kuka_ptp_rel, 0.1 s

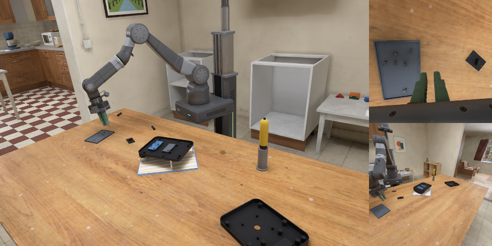R joints 5 58 62 10 69 133, 643 -73 87, -14 19 -97, -59 77 23, 11. Torso joints 449. Base. Camera 931 1305 630, -46 -79 -40, -85 53 -8

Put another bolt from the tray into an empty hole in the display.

PTP_REL {A1 -0.31, A2 0.57, A3 0.41, A4 -2.85, A5 -2.04, A6 3.71}
